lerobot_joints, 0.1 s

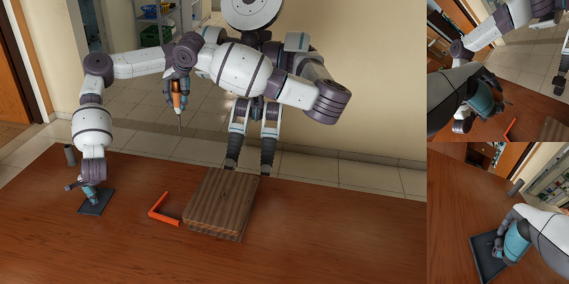R joints 125 52 -121 83 -96 97 -18, 702 -512 8, 0 1 -100, -65 -76 0, 0, tips 24 43 133, 27 73 135, 9 54 93. L joints 126 17 -72 104 -63 78 146, 517 -183 392, 7 2 -100, 55 83 5, 25, tips 21 -34 152, 33 -79 154, 8 -79 154. Torso joints 388. Base. Camera 1537 259 971, -79 -24 -56, -28 96 -2
{"right_j1.pos": 124.7, "right_j2.pos": 52.0, "right_j3.pos": -121.4, "right_j4.pos": 83.2, "right_j5.pos": -95.5, "right_j6.pos": 97.3, "right_j7.pos": -18.4, "right_grip.pos": 0, "right_thumb_x.pos": 23.9, "right_thumb_y.pos": 43.1, "right_thumb_z.pos": 133.1, "right_index_x.pos": 26.9, "right_index_y.pos": 72.9, "right_index_z.pos": 134.9, "right_middle_x.pos": 8.9, "right_middle_y.pos": 54.1, "right_middle_z.pos": 92.9, "left_j1.pos": 125.9, "left_j2.pos": 16.6, "left_j3.pos": -71.9, "left_j4.pos": 104.2, "left_j5.pos": -63.5, "left_j6.pos": 77.8, "left_j7.pos": 146.1, "left_grip.pos": 21, "left_thumb_x.pos": 20.9, "left_thumb_y.pos": -34.0, "left_thumb_z.pos": 152.5, "left_index_x.pos": 33.1, "left_index_y.pos": -78.9, "left_index_z.pos": 154.2, "left_middle_x.pos": 8.3, "left_middle_y.pos": -79.4, "left_middle_z.pos": 153.9, "t1.pos": 388.3, "forward.pos": 0.0, "left.pos": 0.0, "turn_left.pos": 0.0}

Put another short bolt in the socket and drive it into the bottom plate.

{"right_j1.pos": 124.4, "right_j2.pos": 51.9, "right_j3.pos": -121.4, "right_j4.pos": 83.1, "right_j5.pos": -95.8, "right_j6.pos": 96.9, "right_j7.pos": -18.3, "right_grip.pos": 0, "right_thumb_x.pos": 24.0, "right_thumb_y.pos": 43.2, "right_thumb_z.pos": 133.1, "right_index_x.pos": 26.9, "right_index_y.pos": 72.9, "right_index_z.pos": 134.8, "right_middle_x.pos": 8.8, "right_middle_y.pos": 54.8, "right_middle_z.pos": 92.3, "left_j1.pos": 125.9, "left_j2.pos": 16.6, "left_j3.pos": -71.9, "left_j4.pos": 104.2, "left_j5.pos": -63.4, "left_j6.pos": 77.8, "left_j7.pos": 146.1, "left_grip.pos": 8, "left_thumb_x.pos": 22.2, "left_thumb_y.pos": -58.1, "left_thumb_z.pos": 144.6, "left_index_x.pos": 30.8, "left_index_y.pos": -67.5, "left_index_z.pos": 150.5, "left_middle_x.pos": 8.8, "left_middle_y.pos": -69.1, "left_middle_z.pos": 149.6, "t1.pos": 388.4, "forward.pos": 0.0, "left.pos": 0.0, "turn_left.pos": 0.0}
